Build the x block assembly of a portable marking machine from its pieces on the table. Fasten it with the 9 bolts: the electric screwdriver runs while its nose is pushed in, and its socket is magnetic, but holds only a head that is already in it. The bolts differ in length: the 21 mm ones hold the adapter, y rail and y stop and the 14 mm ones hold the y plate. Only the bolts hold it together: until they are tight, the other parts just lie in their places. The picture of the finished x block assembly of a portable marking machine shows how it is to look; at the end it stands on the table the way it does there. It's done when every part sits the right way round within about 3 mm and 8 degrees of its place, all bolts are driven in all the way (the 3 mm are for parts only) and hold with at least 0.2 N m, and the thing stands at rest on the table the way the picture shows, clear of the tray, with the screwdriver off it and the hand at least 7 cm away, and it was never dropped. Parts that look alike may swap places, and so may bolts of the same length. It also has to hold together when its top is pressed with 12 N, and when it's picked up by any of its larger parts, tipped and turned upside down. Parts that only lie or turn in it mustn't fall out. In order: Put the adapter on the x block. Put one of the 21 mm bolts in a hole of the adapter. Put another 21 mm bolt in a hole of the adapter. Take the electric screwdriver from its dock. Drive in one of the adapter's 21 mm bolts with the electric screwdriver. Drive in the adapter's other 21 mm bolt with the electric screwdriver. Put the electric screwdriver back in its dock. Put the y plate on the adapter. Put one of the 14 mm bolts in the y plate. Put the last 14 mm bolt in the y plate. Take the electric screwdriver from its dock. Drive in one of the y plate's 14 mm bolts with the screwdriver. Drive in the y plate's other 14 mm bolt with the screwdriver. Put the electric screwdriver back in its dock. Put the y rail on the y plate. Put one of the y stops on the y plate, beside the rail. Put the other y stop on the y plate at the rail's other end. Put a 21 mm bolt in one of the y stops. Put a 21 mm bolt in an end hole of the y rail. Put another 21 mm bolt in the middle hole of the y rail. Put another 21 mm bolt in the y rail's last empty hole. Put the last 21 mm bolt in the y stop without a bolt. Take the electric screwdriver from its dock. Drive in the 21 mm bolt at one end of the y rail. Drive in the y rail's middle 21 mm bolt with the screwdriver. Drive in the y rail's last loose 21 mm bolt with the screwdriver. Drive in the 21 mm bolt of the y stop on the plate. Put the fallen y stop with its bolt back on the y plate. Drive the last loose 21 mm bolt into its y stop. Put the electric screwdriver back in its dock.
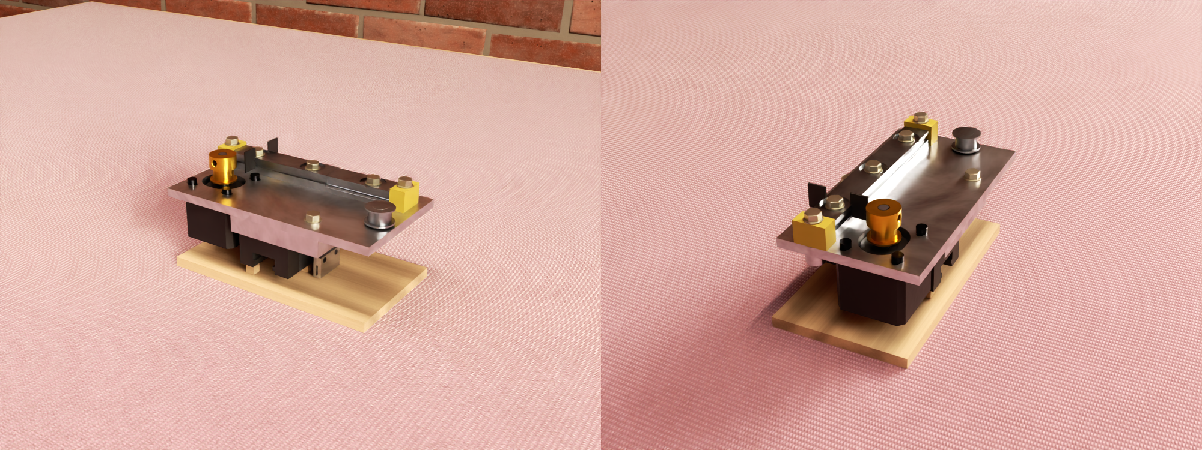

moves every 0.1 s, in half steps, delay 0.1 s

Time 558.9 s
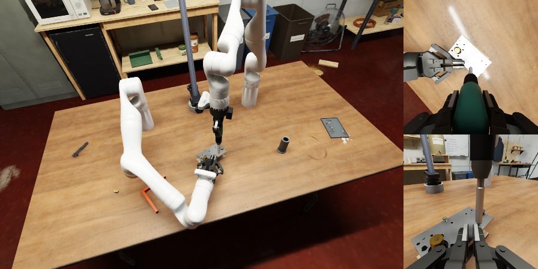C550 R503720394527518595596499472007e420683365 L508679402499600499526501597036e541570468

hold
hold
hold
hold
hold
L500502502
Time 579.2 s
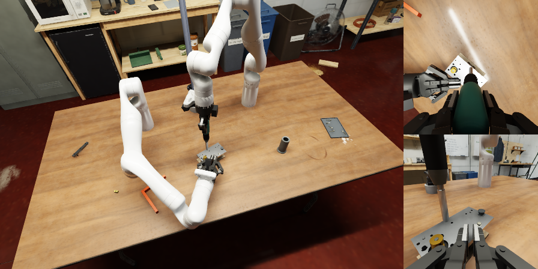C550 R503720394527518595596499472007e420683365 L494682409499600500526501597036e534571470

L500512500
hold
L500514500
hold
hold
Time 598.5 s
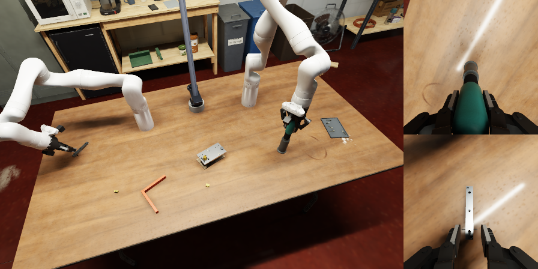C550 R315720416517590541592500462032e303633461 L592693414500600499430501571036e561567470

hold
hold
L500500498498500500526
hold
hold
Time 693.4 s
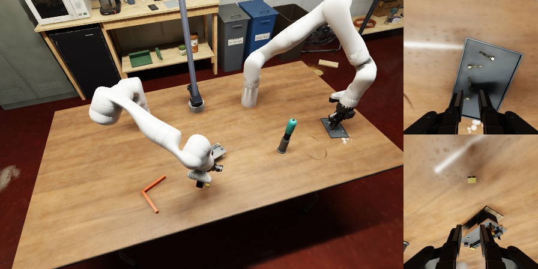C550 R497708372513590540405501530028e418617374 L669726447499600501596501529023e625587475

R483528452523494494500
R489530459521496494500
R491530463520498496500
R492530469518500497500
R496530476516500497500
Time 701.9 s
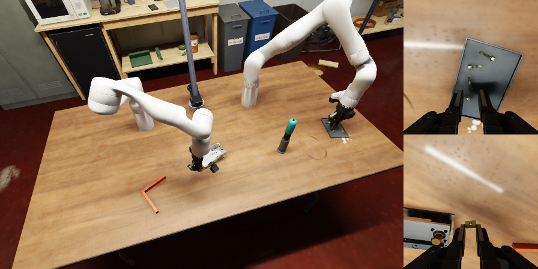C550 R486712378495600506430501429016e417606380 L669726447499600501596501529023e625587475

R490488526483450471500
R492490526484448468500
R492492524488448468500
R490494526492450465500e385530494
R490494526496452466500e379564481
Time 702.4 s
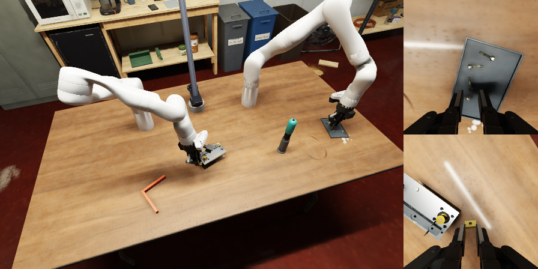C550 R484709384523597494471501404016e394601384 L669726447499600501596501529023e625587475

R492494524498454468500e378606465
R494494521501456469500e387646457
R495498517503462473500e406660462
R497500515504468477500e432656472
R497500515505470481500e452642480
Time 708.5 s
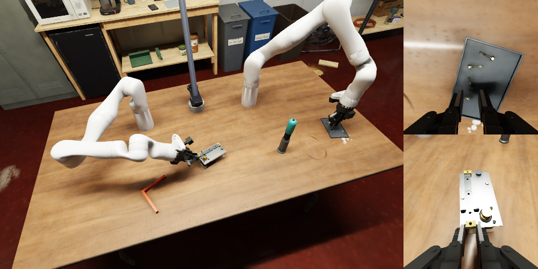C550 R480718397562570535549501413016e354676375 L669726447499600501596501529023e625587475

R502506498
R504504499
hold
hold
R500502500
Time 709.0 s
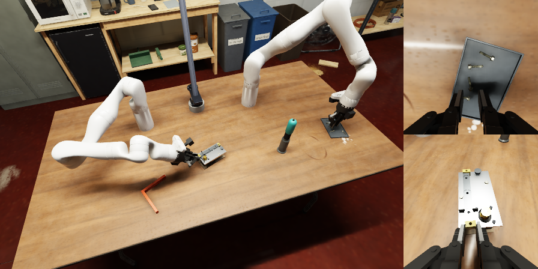C550 R481719396562570535549501413016e354677375 L669726447499600501596501529023e625587475

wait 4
R500502500500500500514
R500502500500500500505
hold
hold
R500498500
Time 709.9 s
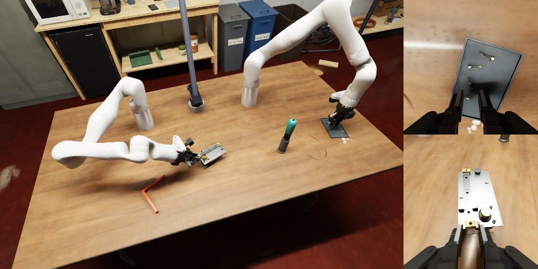C550 R481720396562570535549501413021e354677375 L669726447499600501596501529023e625587475

R498496500
R496494499
R491490496
R488486492
R484478491
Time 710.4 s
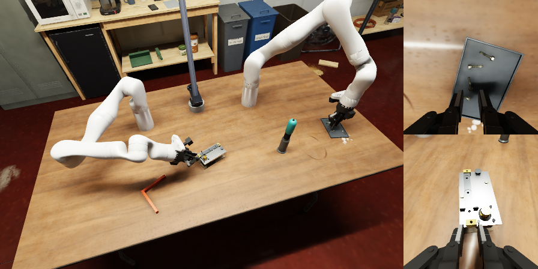C550 R479718396562570535549501413021e353676375 L669726447499600501596501529023e625587475

R482472491
R480466489e485484507
R480466491
R487472494
R495482495
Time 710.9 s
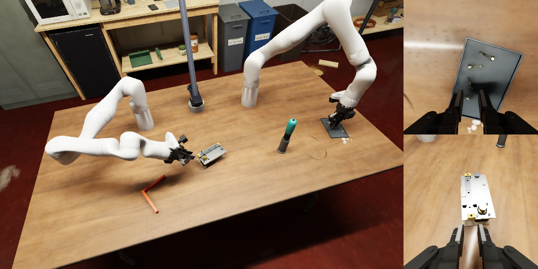C550 R475710393562570535549500413021e350672377 L669726447499600501596501529023e625587475

R498492498
hold
hold
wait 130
L500502502500498500492
L500504502500492500500
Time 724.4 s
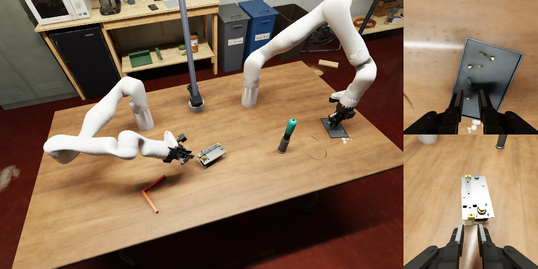C550 R474709393562570535549501413021e349670377 L669726447499600501596501529023e625587475

L501510504500484500500
L499516504500478500500
L499518504500478500500
L498514502500486500500
L500512500
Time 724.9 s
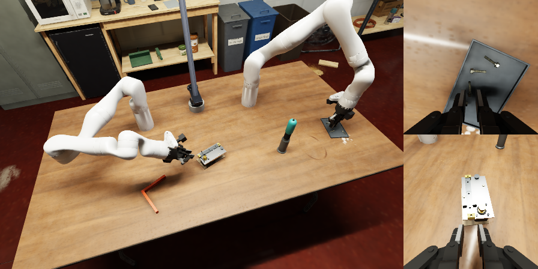C550 R474709393562570535549501413021e349670377 L669729448499600500591501542015e626588473

L500512500500498500500
L500510500
L500508500
hold
hold
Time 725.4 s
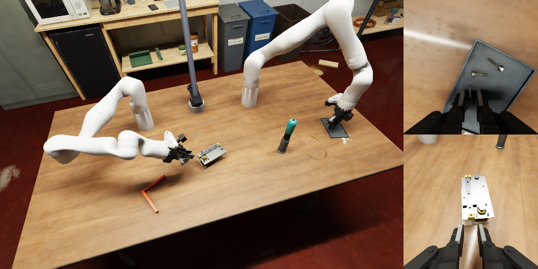C550 R474709393562570535549501413021e349670377 L669732448499600500589501545015e627590472

L498502500500500500493
L500502500500500500493
L500502500500500500493
L500502500500500500494
hold
hold
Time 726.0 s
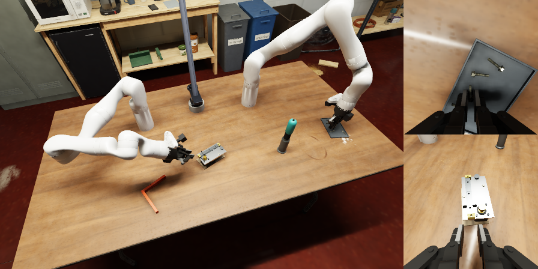C550 R474709393562570535549501413021e349670377 L669732448499600500589501545008e627590472

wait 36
L498498500
L498492500
L500482498
L501472496
L498466490500504500500
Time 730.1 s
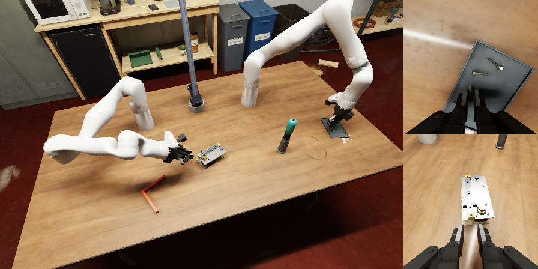C550 R474709393562570535549501413021e349670377 L669730448499600500589501545008e626589473

L494460481500510500500
L486460466500518502500
L473464454500526502500
L462472438498536502500
L454476427499544504500
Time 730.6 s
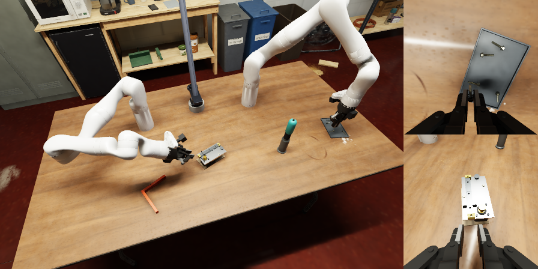C550 R474709393562570535549501413021e349670377 L665720440498600500595501530008e621585473

L448484426501548504500
L446488424501552504500
L444490427501554506500
L444488427501554504500
L439486430501556504500
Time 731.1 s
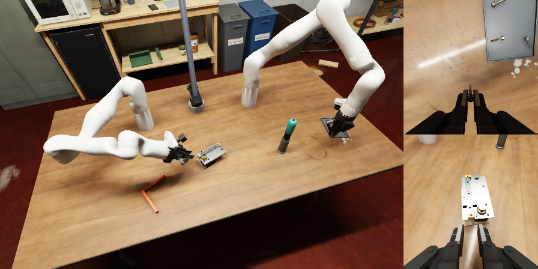C550 R474709393562570535549501413021e349670377 L651716420495600502599505484008e617585467

L433488435501558506500
L431490441503560506500
L427492442503560504500
L423490443503560504500
L428488448503560504500
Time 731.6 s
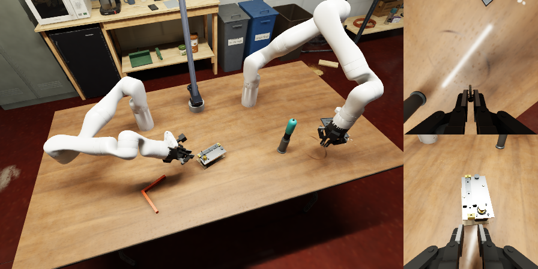C550 R474709393562570535549501413021e349670377 L633713403493600507576509435008e614588459

L424490451503562504500
L419494456505562503500
L414498461505562503500
L412500465504562501500
L411504467504562501500
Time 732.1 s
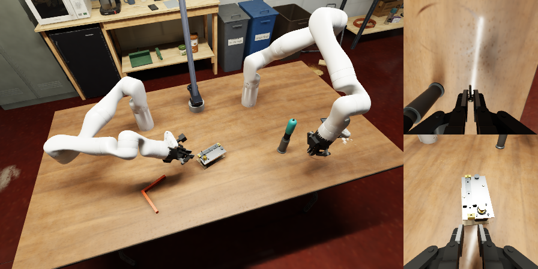C550 R474709393562570535549501413021e349670377 L612711391496599513528514405008e608591449

L409506470504562501500
L411506479506560499500
L408508488506560499500
L404508497504562499500
L405510503504560497500
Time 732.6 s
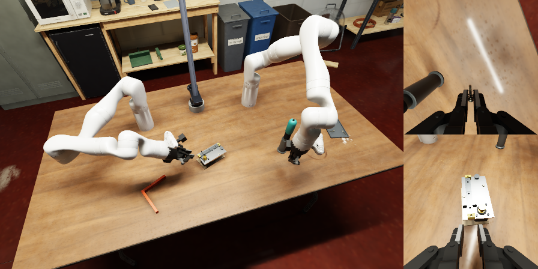C550 R474709393562570535549501413021e349670377 L588713385505598518473518406008e598594439

L403510505504560497500
L406512507504558497500
L410516508504556497500
L408520508504556497500
L405520513504554497500
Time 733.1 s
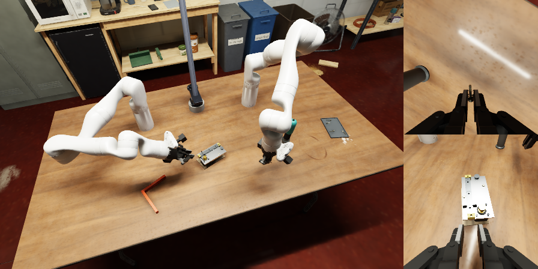C550 R474709393562570535549501413021e349670377 L564716386516598515428522434008e584595433

L404522517502550498500
L408520521499548496500
L421522522501544496500e451512486
L434522520502536498500
L450526515500528498500
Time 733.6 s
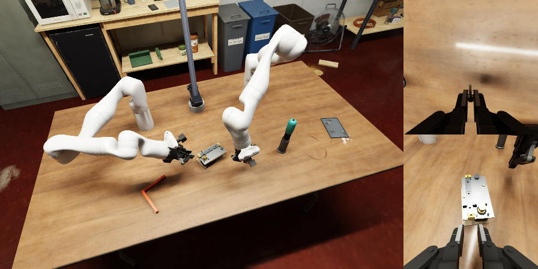C550 R474709393562570535549501413021e349670377 L540722390524597508408526471008e569598428

L465528510500518500500
L481528506500510500500
L498528500500504500500
L498528502
L502522500
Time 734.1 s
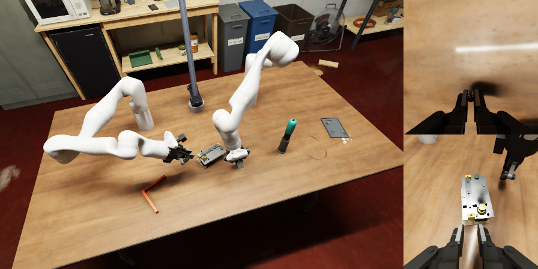C550 R474709393562570535549501413021e349670377 L534729392526596505405526483008e563602425

L500518500
L500514500
L500508500
L500506500
L500508500
hold
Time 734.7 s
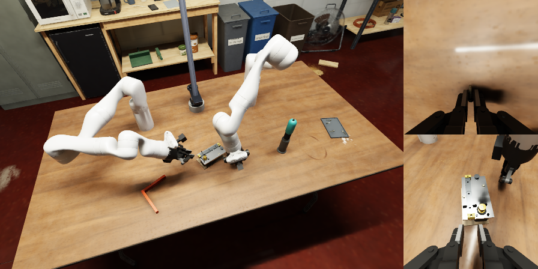C550 R474709393562570535549501413021e349670377 L534732392526596505405526483008e562604424

hold
hold
hold
hold
L500508500500500500506
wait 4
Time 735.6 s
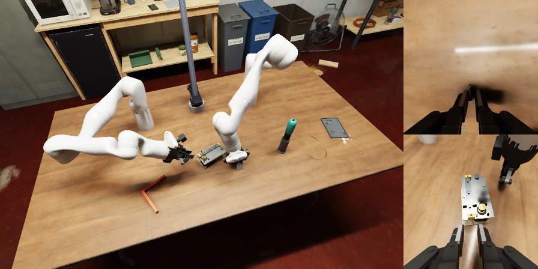C550 R474709393562570535549501413021e349670377 L534732392526597504405526483013e562604424

L504506499502500500500
L506504499502500500507
L506496499
L504484499
L498466498
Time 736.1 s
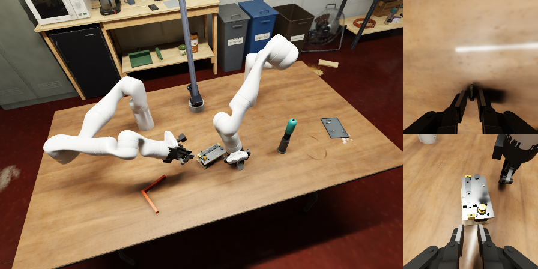C550 R474709393562570535549501413021e349670377 L534732392526596505405526483021e563604424

L501454496
L504462499
L500476502
hold
hold
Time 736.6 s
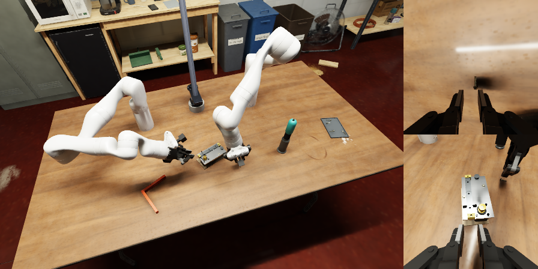C550 R474709393562570535549501413021e349670377 L534724392526597505405526483022e564599427

hold
hold
hold
hold
hold
hold
hold
hold
L500498500
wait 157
R504500499498498500500 L503500504500498500500
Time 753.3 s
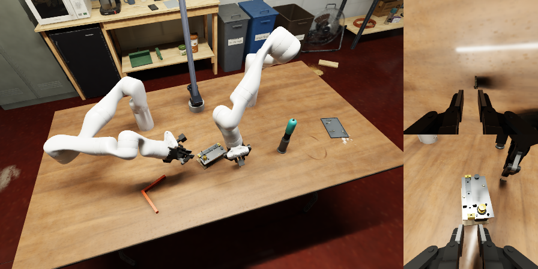C550 R474709393562570535549501413021e349670377 L534723392526596505405526483022e564599427

R510498500496494503500 L504498509500492500500
R520496500495486507504 L512494522500482500500
R533496502494478511500 L519490537498470502500
R549496503490470514500e605460451 L532486551498458502500
R560496505485462517500 L540482562499448504500
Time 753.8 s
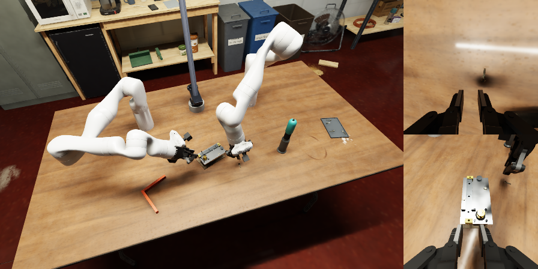C550 R479708393553575539559500420025e358666372 L537722398524597508409525467022e566596430

R570498504481456520497 L545480569499440504500
R575502501477452520500e673442465 L547480571499436504500
R579506500475450519500 L547482569498436502500
R579510500475452517500 L552486564498436502500
R578514502474452515500e662464509 L555486559498434502500
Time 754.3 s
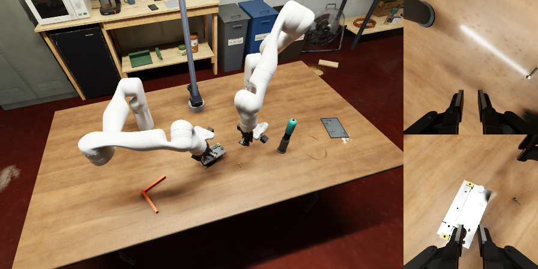C550 R498708393523589540587499451022e398652363 L549717416514597517440522424022e575584442

R576518503472452511500 L557486555498434502500
R576522503469452510500 L555486555496436503500
R575526501469452506500e628482536 L555488555496436503500
R575530501470452503500 L554490553496434501500
R573534501470454501500 L555492547498434500500
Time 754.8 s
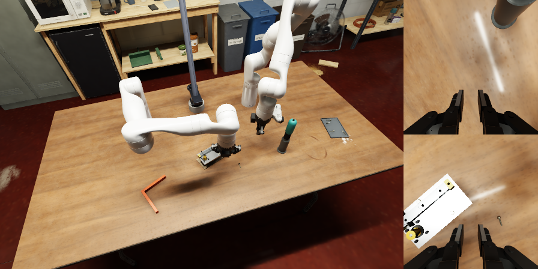C550 R518713394502598522600500493022e436645369 L563714431502598518494519402022e584574460

R567536502471458499500 L558492542498436500500
R555538500477466498500e560510528 L560492540498436500500
R538540499483474497500 L562492538496436499500
R525540502489484498500 L563494535496436499500
R512530500493492497500 L565496533498436498500
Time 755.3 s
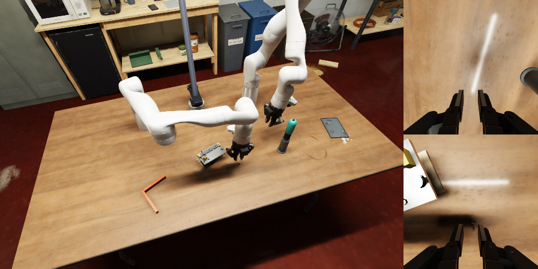C550 R533723395499600502597501525022e456646378 L579712443492599513551515415022e587568476

R504520499 L566496531498434498500
R502512500 L568496526497434496500
R500506498500500500500 L567496521499436496500
L564496517499436496500
L568496514499436496500
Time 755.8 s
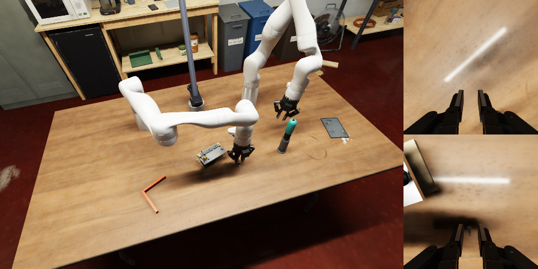C550 R534727395499600500596501527022e457648378 L596711450488599506590513459022e589565486

L572498514499436496500
L575502509499436496500
L578506504501436496500
L576508503501436496500
L575508501501436496500
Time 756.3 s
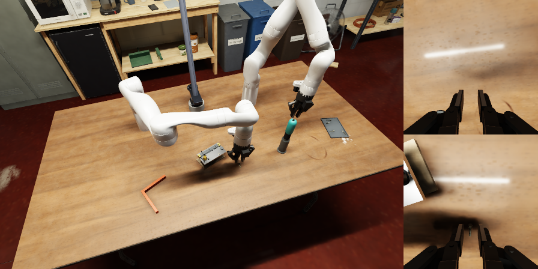C550 R534727395499600500596501527022e457648378 L616711453490600499598510517022e592566487

L575508497501434496500
L578508494501434496500
L578508492503436495500
L581510489503436495500
L581514487504436497500
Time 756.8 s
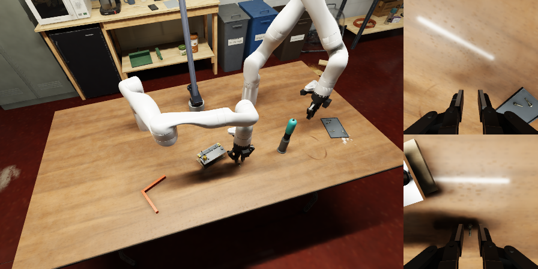C550 R534727395499600500596501527022e457648378 L636713452495600496571506570022e599570482

L581516485504436497500
L580516482504436497500
L581518477504438497500
L581522475504438499500
L572526473504444499500
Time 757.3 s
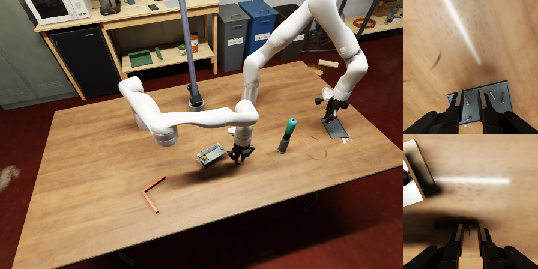C550 R534727395499600500596501527022e457648378 L657718447498600498520502598022e607578469

L561532477502454498500
L545532480502466498500
L533530490502478498500
L517524493500490500500
L506518499500496500500
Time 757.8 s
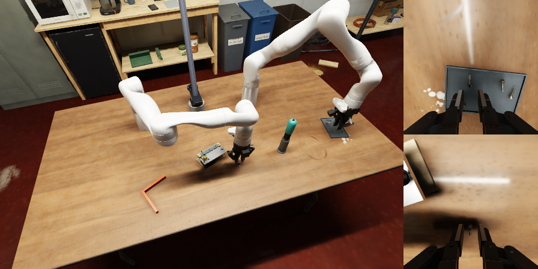C550 R534727395499600500596501527022e457648378 L670725442499600500486500599022e616589458

L502508500
L500504500
hold
hold
hold
hold
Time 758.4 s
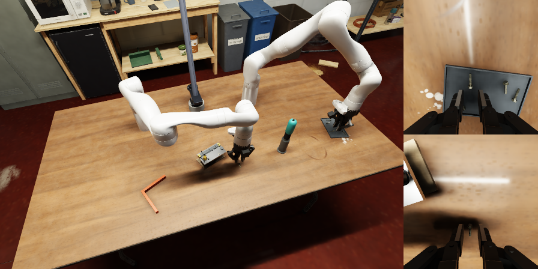C550 R534727395499600500596501527022e457648378 L671727442499600500485500599022e617591457

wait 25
R500500500500500500496
R500504500
R500508502500502500500
R498514502
R498516500500502500500
R498516498e497516496
